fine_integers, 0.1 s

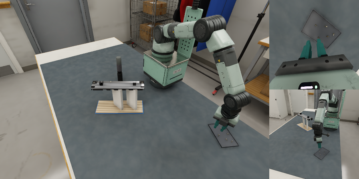R 72 535 830, -13 -4 -99, -30 95 0, 22. Camera 703 676 1482, -42 -64 -65, -84 55 0
7155,53472,83013,4564,-29752,252,2237

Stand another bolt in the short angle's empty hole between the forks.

5386,54441,80580,5703,-30119,252,2237
